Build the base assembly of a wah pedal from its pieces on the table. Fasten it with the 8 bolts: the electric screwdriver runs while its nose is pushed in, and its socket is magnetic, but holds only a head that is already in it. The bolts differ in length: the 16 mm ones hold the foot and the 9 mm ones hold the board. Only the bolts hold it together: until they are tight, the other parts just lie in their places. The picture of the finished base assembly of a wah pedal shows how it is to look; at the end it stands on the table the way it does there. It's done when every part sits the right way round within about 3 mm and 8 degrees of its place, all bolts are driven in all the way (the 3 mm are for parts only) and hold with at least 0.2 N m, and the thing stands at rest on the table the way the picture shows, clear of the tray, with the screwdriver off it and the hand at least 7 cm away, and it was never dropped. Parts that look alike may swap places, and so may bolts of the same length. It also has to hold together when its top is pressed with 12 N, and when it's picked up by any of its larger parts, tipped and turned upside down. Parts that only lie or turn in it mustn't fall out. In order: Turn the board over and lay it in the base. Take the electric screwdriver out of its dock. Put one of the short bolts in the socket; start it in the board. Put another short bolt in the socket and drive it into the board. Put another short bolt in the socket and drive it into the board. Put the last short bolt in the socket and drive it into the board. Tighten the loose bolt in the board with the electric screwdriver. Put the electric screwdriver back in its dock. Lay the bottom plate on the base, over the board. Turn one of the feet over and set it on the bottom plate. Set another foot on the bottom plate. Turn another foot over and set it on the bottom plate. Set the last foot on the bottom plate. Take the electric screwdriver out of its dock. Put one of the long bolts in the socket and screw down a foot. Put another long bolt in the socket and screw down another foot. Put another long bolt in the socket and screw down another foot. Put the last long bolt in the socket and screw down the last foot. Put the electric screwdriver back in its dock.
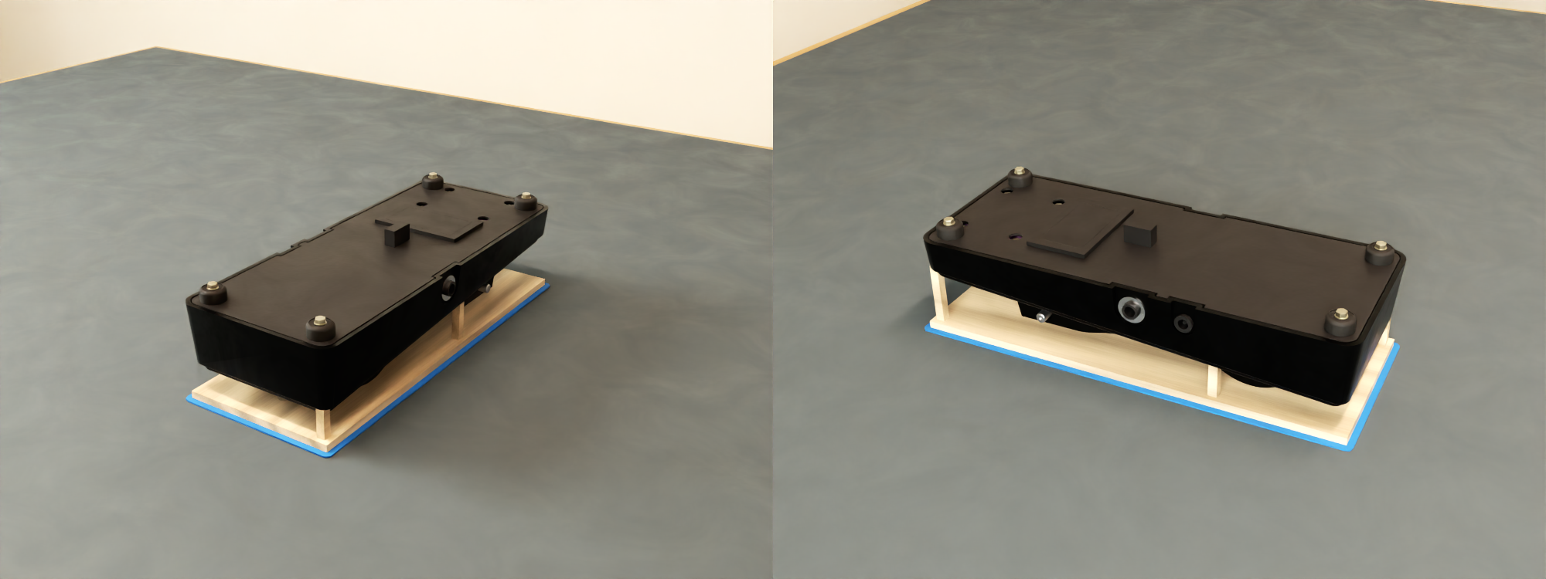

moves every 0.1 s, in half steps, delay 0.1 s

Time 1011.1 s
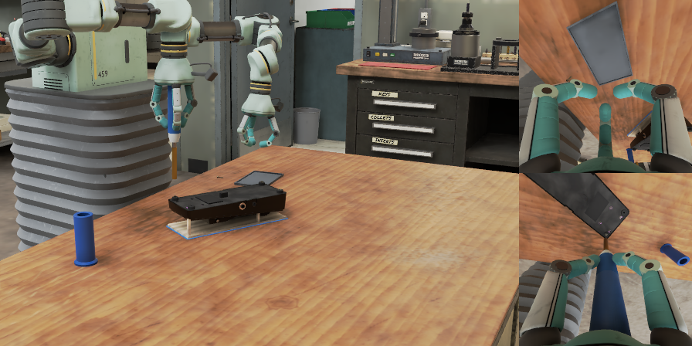C515 R452578669499600500426499433023t500483646i518510646m483510646e392516633 L497616768490599489597507476026t500521633i519489632m482489633e503540842

R498474500
hold
hold
hold
hold
hold
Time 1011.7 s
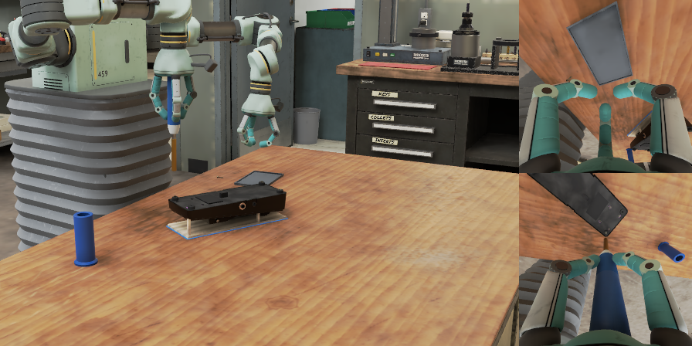C515 R452575669499600500426499433023t500483646i518510646m483510646e391514634 L497616768490599489597507476026t500521633i519489632m482489633e503540842

hold
B497500502
B486500509
L496498502500500498500 B470499520
R489492507 B456499529
B451498533
B455499529
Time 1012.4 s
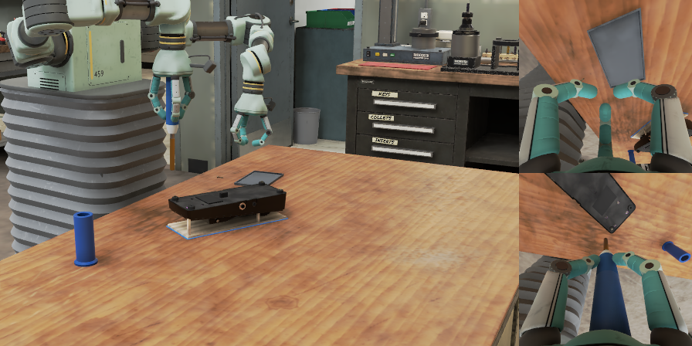C515 R447575679498600500430499429023t500483646i518510646m483510646e387514642 L487616781491599489598507481026t500521633i519489632m482489633e485540859

L502498498 B469499520
hold
hold
L511504491502500502500
hold
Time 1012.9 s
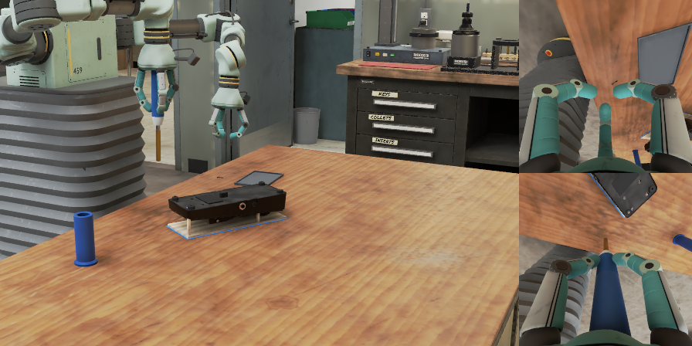C515 R442575688498600500433499426023t500483646i518510646m483510646e386514647 L477616791492599489599506486026t500521633i519489632m482489633e476540865

hold
hold
Ri467482475 L492494503
hold
hold
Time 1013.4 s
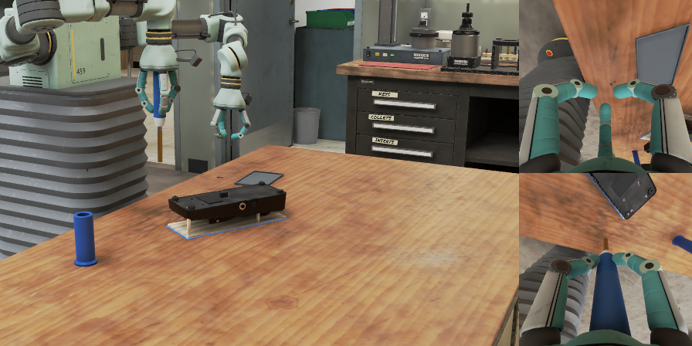C515 R441574689499600500433499426023t500483646i518510646m483510646e385514647 L477616792492599489599506486026t500521633i519489632m482489633e475540866

hold
hold
L494496501
L496496502
hold
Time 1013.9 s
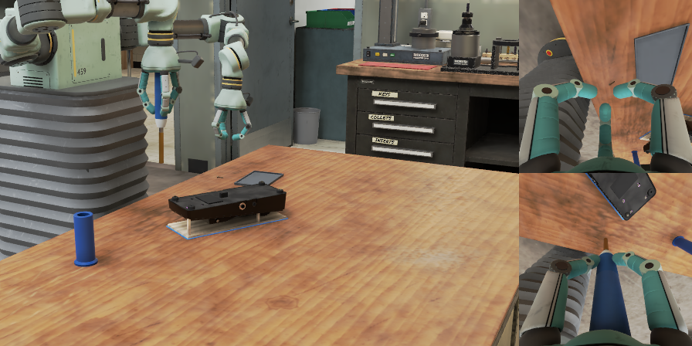C515 R442575688499600500433499426023t500483646i518509646m483510646e386514647 L477616792492599489599507486026t500521633i519489632m482489633e475540866

hold
hold
R498498500
hold
hold
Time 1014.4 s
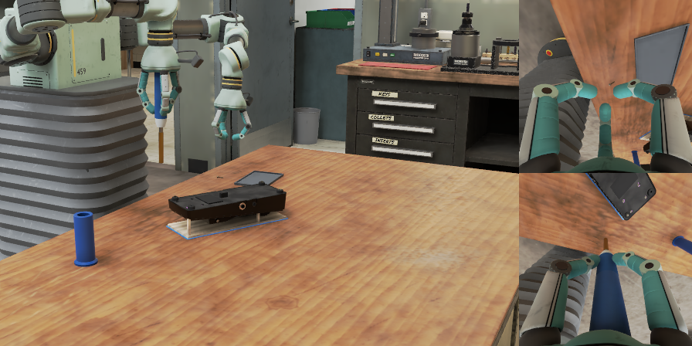C515 R442575688499600500433499426023t500483646i518509646m483510646e386514647 L477616792492599489599507486026t500521633i519489632m482489633e475540866

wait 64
Rm532481475
hold
hold
hold
Ri467483475
hold
hold
hold
hold
hold
hold
hold
hold
hold
hold
hold
Ri467482475m533482475
hold
hold
hold
hold
L498498500500504500500t500494500i496502500m504503500
L498500498500510498500
L496502498498524496500i496502500m504503500
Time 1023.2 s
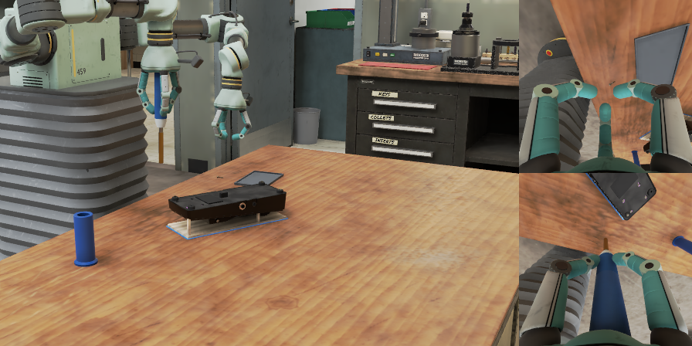C515 R442575688499600500433499426023t500483646i518509646m483510646e386514647 L477616792492599489599507485022t500518633i517490632m484490633e476540866

L496504496497540492500t500497500i496503500m503502500
L495506494497556490500t500498498i496503497m505503497
Rm533482474 L495508490497570488500t500492495i490506493m511506492
L495510490497580488500t500489492i486508489m515508488
L495512490497584486500t500492495i490506493m510506493
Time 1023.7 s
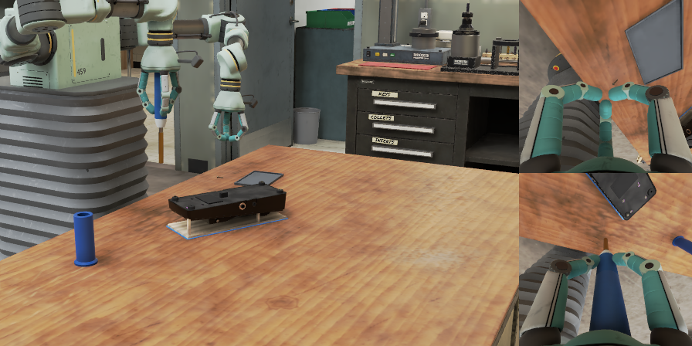C515 R442575688499600500433499426023t500483646i518509646m483510646e386514647 L477618790494599490587500451003t500510630i509495628m493496628e477539863

L495512492497586486500t500505504i505497505m494497505e512490475
L493512491499586486500
L493510491499586488500
L493514489499584488500
L495512490501584488500m499499501
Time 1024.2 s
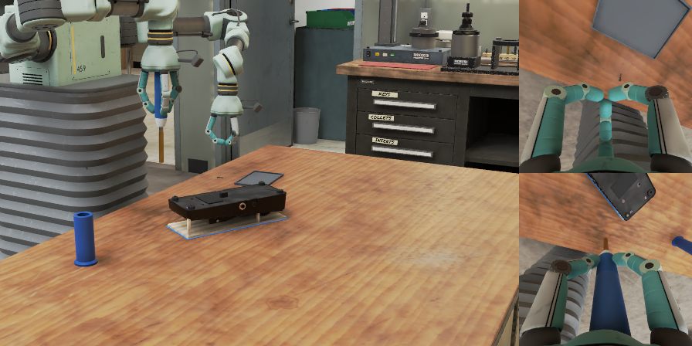C515 R442575688499600500433499426023t500483646i518509646m483510646e386513647 L476621788498600491540493409010t500513632i512494632m489494632e479537859

L495512490501586486500
L495512490503586486500e513484467
L495512490503586488500
L493512489503586488500
L495508492503586490500
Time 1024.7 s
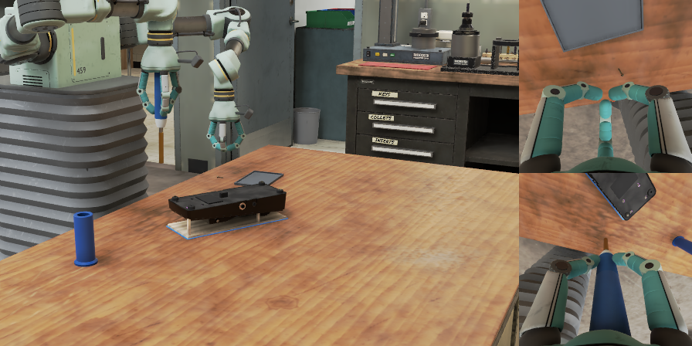C515 R442575688498600500433499426023t500483646i518509646m483510646e385515647 L476625786502600493477494403011t500514632i512493632m488493632e481535852

L495510492505586488500e510498473
L495512492505584488500
L495512490507584489500e510506471
L495514492507584491500e508508473
L495512490509586491500
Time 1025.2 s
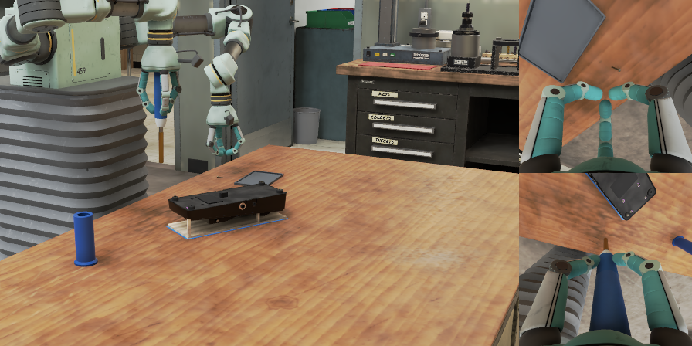C515 R442575688499600500433499426023t500483646i518509646m483510646e386514647 L475627784506600494423501436011t500514632i512493632m488493632e483534847

L495512492509586491500e508510475
Re504504502 L495512490509586491500
L493512491509584491500e506510476
L495514492511586491500e506508472
L495510492511586491500
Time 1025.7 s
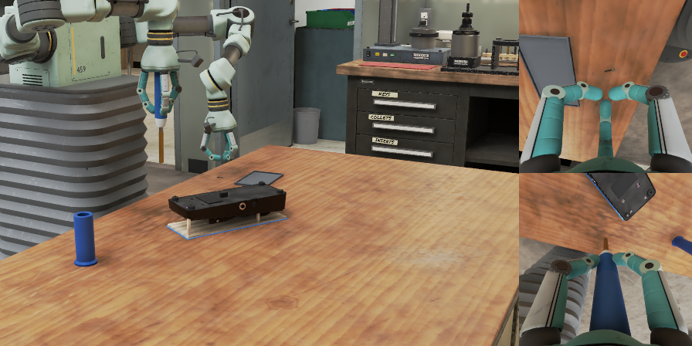C515 R442575688498600500433499426023t500483646i518509646m483510646e385515647 L474631782509599496401509495011t500514632i512493632m488493632e485536841

L495510492513586491500e506506470
L493510489513584491500
L493512491513584493500e506514472
L493514489515584493500
L495512492515582493500e504508470
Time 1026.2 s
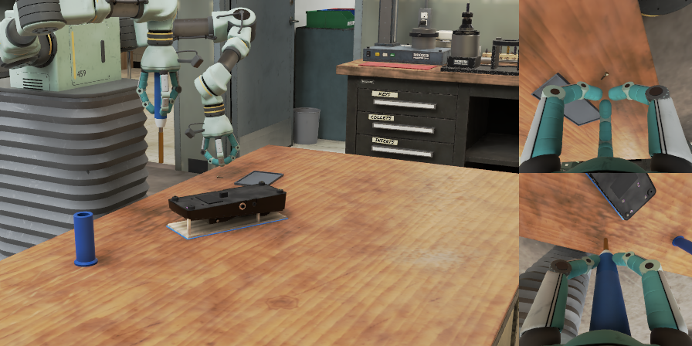C515 R442575688498600500433499426023t500483646i518509646m483510646e386514647 L474633779514599498418512557011t500514632i512493632m488493632e486537835

L495514492513574493500e504510470
L495510494510560495500
L497500494508544497500
L498502498506528497500
L498502500502514498500
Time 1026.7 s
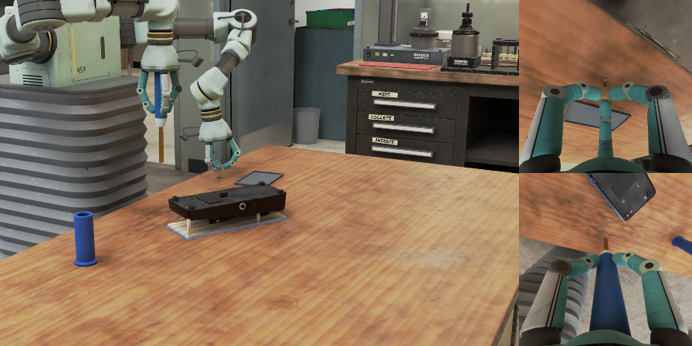C515 R442575688499600500433499426023t500483646i518509646m483510646e386514647 L473636778517599499454508588011t500514632i512493632m488493632e487537830

L498498500
hold
hold
hold
hold
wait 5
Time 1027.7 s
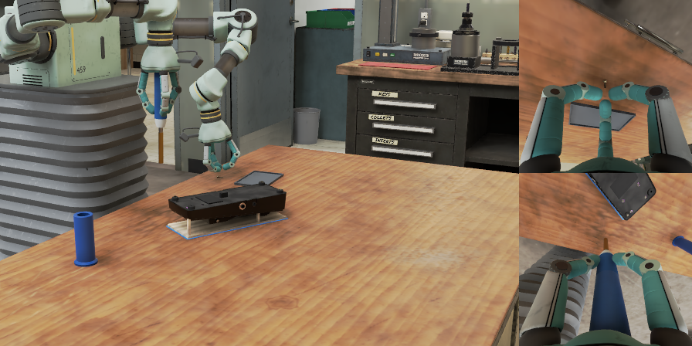C515 R442575688499600500433499426023t500483646i518509646m483510646e386514647 L473636778517598499458508590011t500514632i512493632m488493632e487537829

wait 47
L500504500
L500508500
L500512500
Rm533481474 L500512500500498500500
L500512500
L500512500
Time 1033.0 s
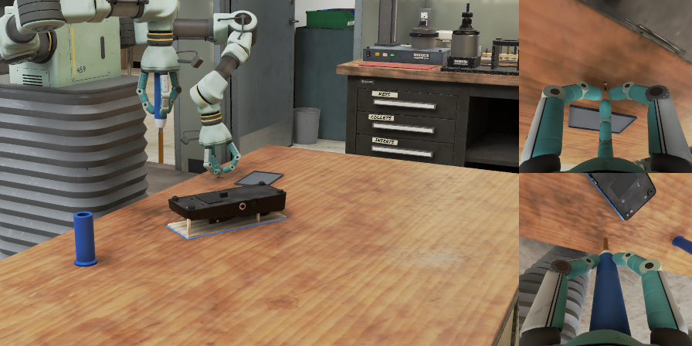C515 R442575688499600500433499426023t500483646i518509646m483510646e386514647 L473639777517598499457508590011t500514632i512493632m488493632e487539829

L500510502
L498508502
L498506502
L498506502
L500506502
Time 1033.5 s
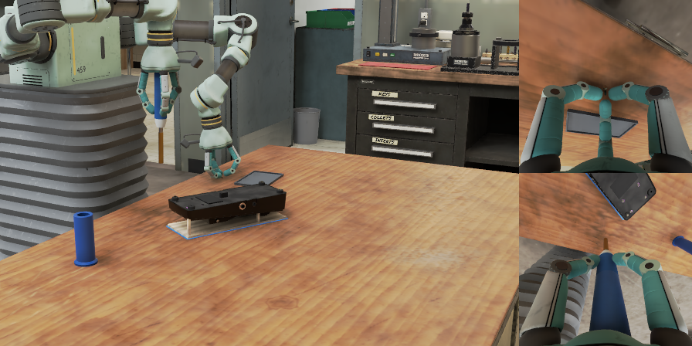C515 R442575688499600500433499426023t500483646i518509646m483510646e386514647 L474641777517598499457508590011t500514632i512493632m488493632e487540828

L498506502
L498506500
L498504500
L498496502
L498496502t500501501
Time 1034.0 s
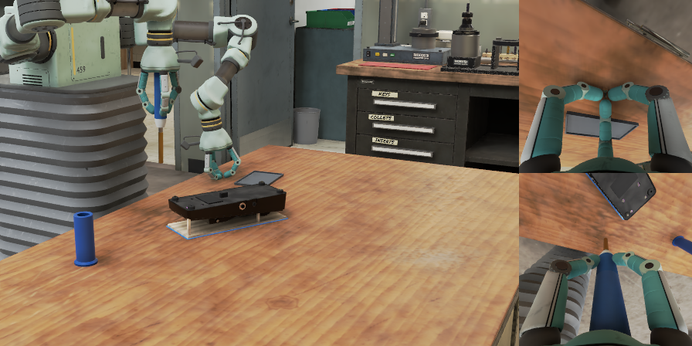C515 R442575688499600500433499426023t500483646i518509646m483510646e386514647 L474642777517598499457508590011t500513632i511493632m488493632e487541828

Li501499501
hold
hold
Rm533482474
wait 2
Lt500495500i496503500m504502500
hold
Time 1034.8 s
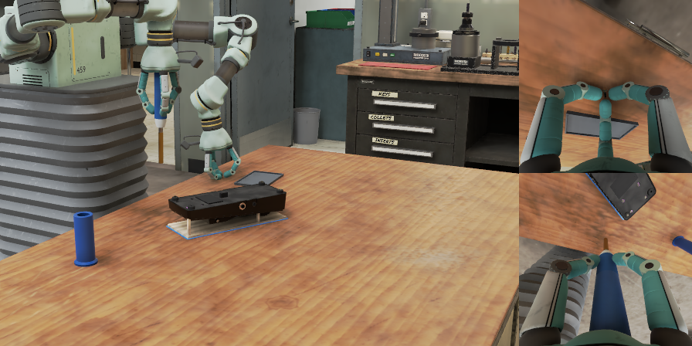C515 R442575688499600500433499426023t500483646i518509646m483510646e386514647 L474642777517598499457508590010t500513633i512493632m489493632e487541828

Lt500495500m504502500
Lt500495500i496502500m504503500
Lt500495500i496502500m504503500
Li496502500m504503500
Lt500499498i498501498m502502498
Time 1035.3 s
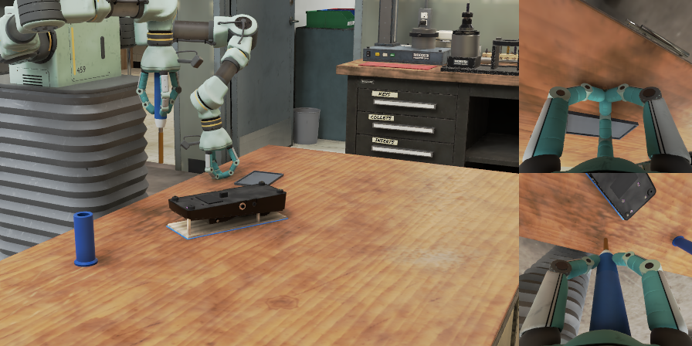C515 R442575688499600500433499426023t500483646i518509646m483510646e386514647 L474642777517598499457508590000t500507634i507495634m493496634e487541828

L500500500t500497496i496503495m505503495
hold
Lt500495498i495504497m506503496
hold
hold
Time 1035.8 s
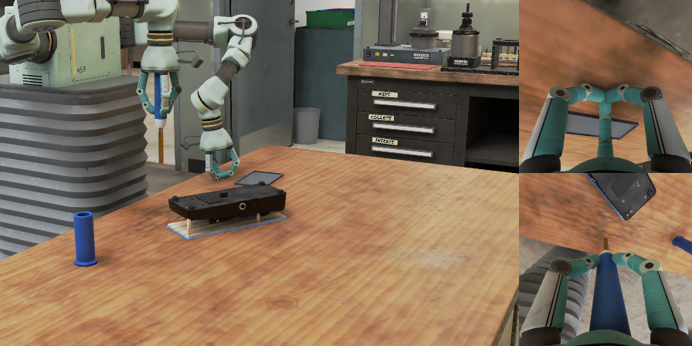C515 R442575688499600500433499426023t500483646i518509646m483510646e386514647 L474642777517599499457508590000t500507633i507496633m494496633e487541828

Li495504496
Lt500496497
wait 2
L498496502
L498494502
L498488502
L498482500
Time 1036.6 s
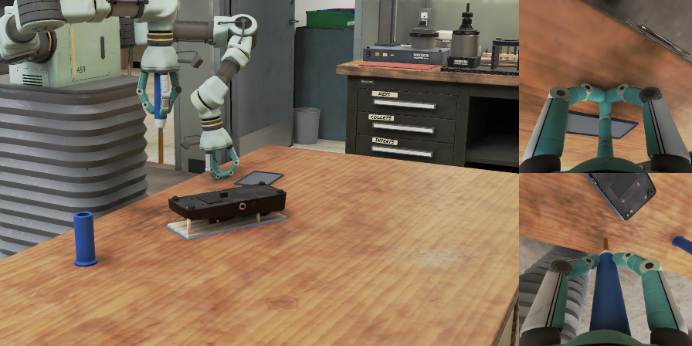C515 R442575688499600500433499426023t500483646i518509646m483510646e386514647 L474642777517599499457508590000t500507633i507496633m494496633e487540829

L498474500
L498470500
L498472502
hold
Rt500523487
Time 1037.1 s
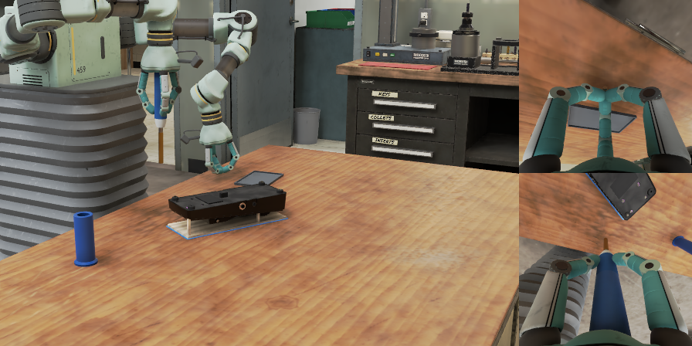C515 R442575688499600500433499426023t500483646i518509646m483510646e386514647 L474637777517598499457508590000t500507633i507496633m494496633e487537829

hold
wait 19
Li495505496
hold
hold
hold
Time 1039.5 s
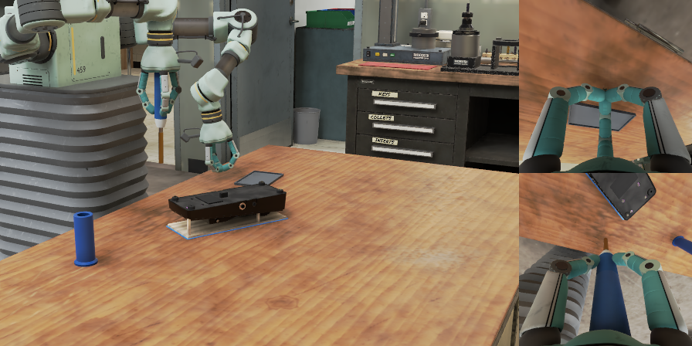C515 R442575688499600500433499426023t500483646i518509646m483510646e386514647 L474636777517598499457508590000t500507633i507496633m494496633e487537829

hold
hold
hold
hold
hold
hold
hold
hold
hold
hold
hold
hold
hold
hold
hold
hold
hold
hold
hold
hold
hold
hold
hold
hold
hold
hold
hold
Rm533481474
hold
hold
hold
hold
hold
hold
hold
Lt500496498
hold
hold
Li495505495
hold
Rm533482474
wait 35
Rt501524486 Li495506495
Rt501524486
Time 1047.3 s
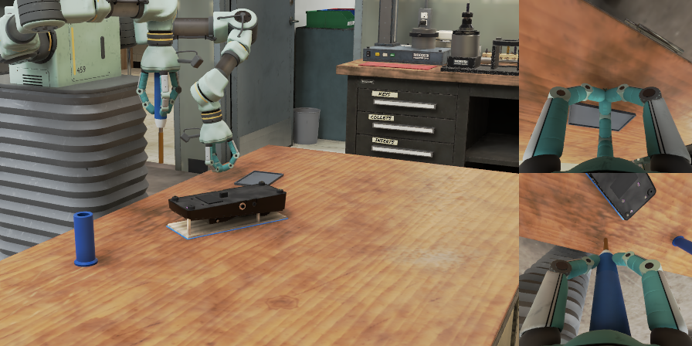C515 R442575688499600500433499426023t500483646i518509646m483510646e386514647 L474636777517598499457508590000t500507633i507496633m494496633e487537829

hold
R498496502500502500500 L498496500
R502496502502508500500 L496492498498498502500
R508496503502518500500 L497488492494494501500
R520494504506534501500 L498482480486486505500
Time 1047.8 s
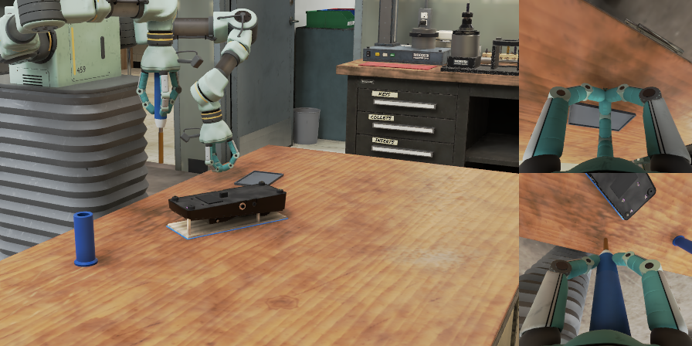C515 R442575688498600501431499428023t500483646i518509646m483510646e386514647 L474636777517599499456509590000t500507633i507496633m494496633e487536830

R530494506508550501500 L497478464477478506500
R539494509510566501500 L497474442465466513500
R545496510512576501500 L496474423454456518500
R549496510514584503500 L495474411448446524500
R551494510514586505500 L496474407445444530500
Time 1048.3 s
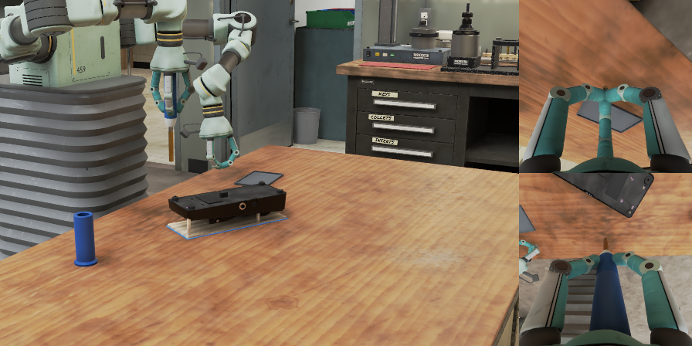C515 R450575689499600508407502463023t500483646i518509646m483510646e391518648 L473632765511597480437523574000t500507633i507496633m494496633e486542837

R551494510513586509500 L494474403445444536500
R549494508515584509500 L494476403445446540500
R549498508515584511500 L494476401446448544500
R547498508515582513500 L494476401448450548500
R541502509513572513500 L494476401449452552500
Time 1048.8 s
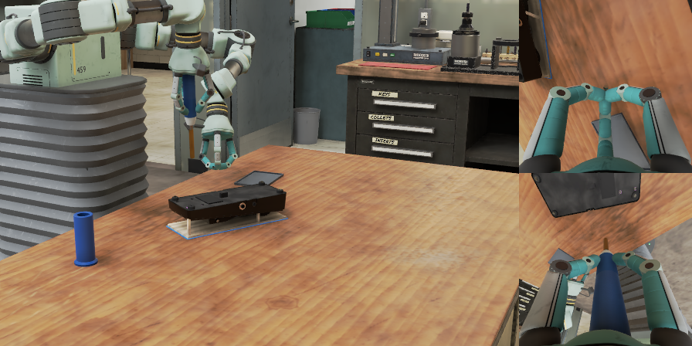C515 R461575692500598519403496526023t500483646i518509646m483510646e398523652 L472626743501584446408521532000t500507633i508496633m494496633e483557841

R535504509511560511500 L492478399451454554500i494505495
R523508508507542509500 L492480399451458558500
R513508507506528504500 L490480399453462560500
R506504504 L492482403455468560500
L492484405461474557500
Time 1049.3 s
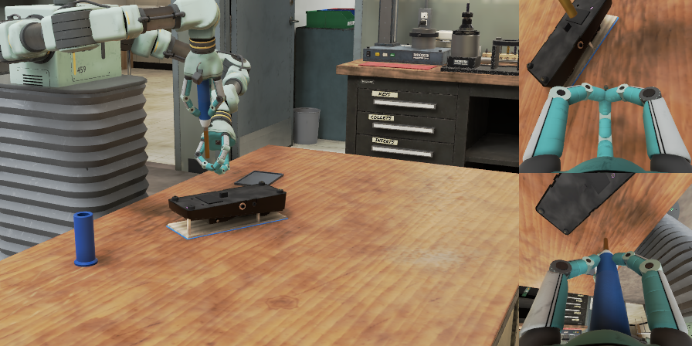C515 R468577693501597525420486558023t500483646i518509646m483510646e401527654 L471621721492558419401484499000t500507633i508496633m494496633e478576837

R498496500 L493488417468480547500
L494492431475486536500
Ri466483475 L494496453484490523500e493520461
L495498469491496511500
hold
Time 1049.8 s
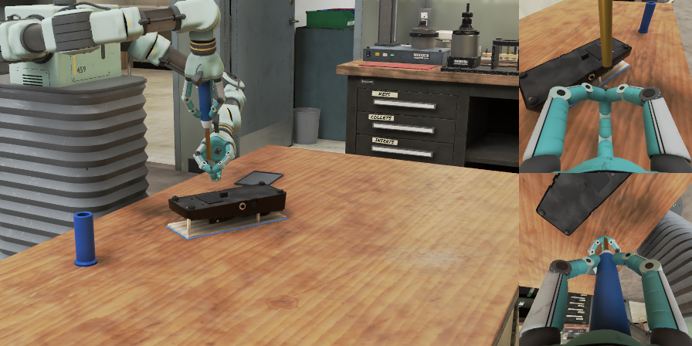C515 R468577693502597526420486559023t500483646i518509646m483510646e401527654 L470619705488538408411455493000t500507633i508496633m494496633e475585828

L494498496
hold
hold
hold
hold
hold
hold
Li494504495
hold
hold
hold
hold
hold
Ri467483475
hold
Rt501523487
Rt501523487
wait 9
Li493504495
hold
hold
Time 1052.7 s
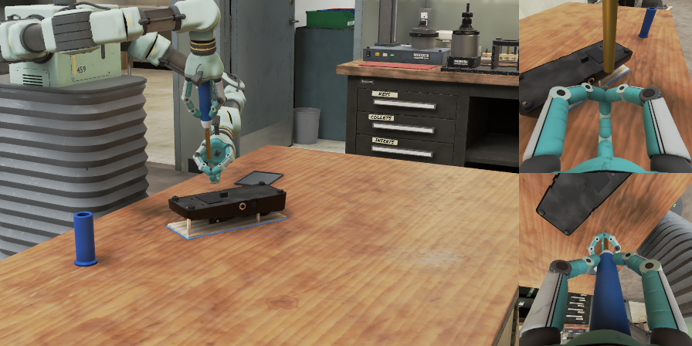C515 R468577693502597526420486559023t500483646i518509646m483510646e401527654 L470620704488537408412454493000t500507633i507496633m494496633e475584827

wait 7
R498498502
R500512500
R502526500
R502532500
R502526504
R500512504
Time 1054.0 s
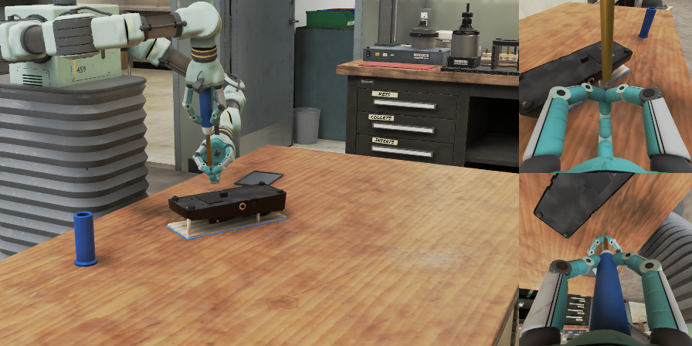C515 R469582693502597526420486559023t500483646i518509646m483510646e402530654 L470620704488537408412454493000t500507633i507496633m494496633e475584827

hold
hold
hold
hold
hold
hold
hold
hold
hold
Li493503495
hold
hold
R498496502
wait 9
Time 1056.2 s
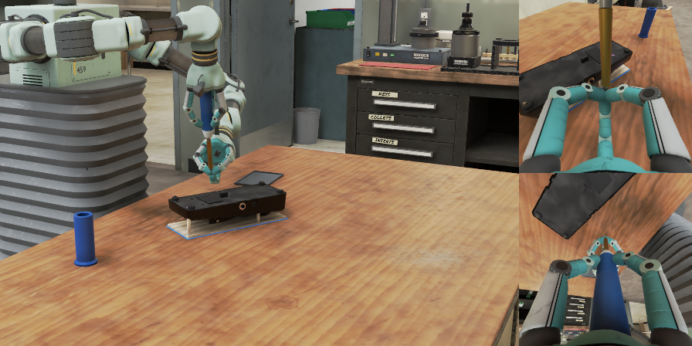C515 R469583694502597526420486559023t500483646i518509646m483510646e402530654 L470620704488537408412454493000t500507633i507496633m494496633e475584827

Rt501523487
Rt501523487
Rt501523487
Rt501523487
Rt501523487
Rt501523487
R498500502t501523487
R498504504t501523487
R498508504t501523487
R498506504t501523487
Rt501523487 Lt500496497i494503496
R498500502t501523487
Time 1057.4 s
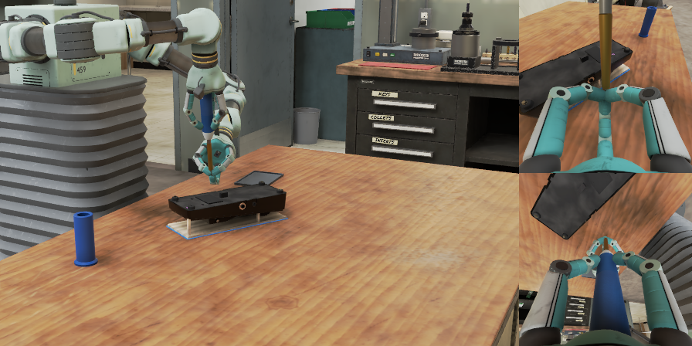C515 R469584694502597526420486559023t500483646i518510646m483510646e402531654 L470620704488537408412454493000t500506633i507495633m494495634e475584827

R498498502t501523487 L496492500
Rt501523487
R498496504t501523486
Rt501523487
R496496504t501523487
R494498503t501523487 Li494504496
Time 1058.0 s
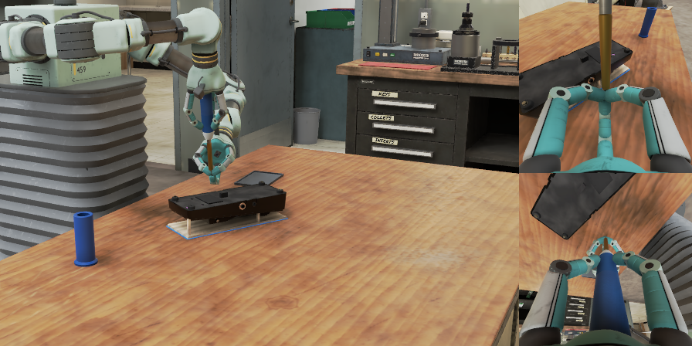C515 R469584694502597526420486559023t500483646i518509646m483510646e402531654 L470620704488537408412454493000t500506633i507495633m493495634e475584827

R494498499t501523487 Li493504495m506505494
Rt501524486 Lt500495496m507505494
R498498498t501524486 Lt500494496i492505494m508506494
R500498498t501523486 Lt500494495i491505493m509506493
R502498500t501523486i467482475 Lt500493495i491506493m509506492
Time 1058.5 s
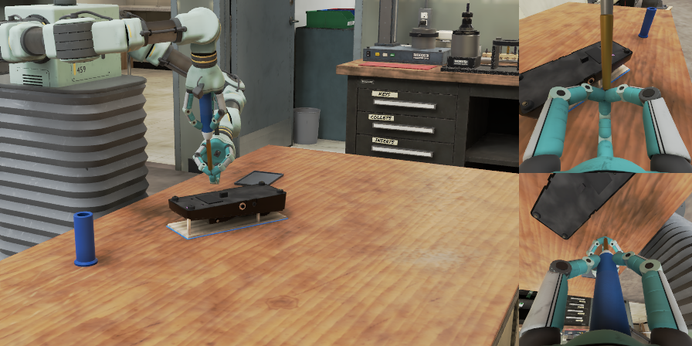C515 R469584694502597526420486559023t500483646i518510646m483510646e402531653 L470620704488537408411454493000t500506633i507495633m494495634e475584827

R502498504t501523486
R501496506t501523487
R499496508t501523487
R496496506t501523487
R492496503t501523487
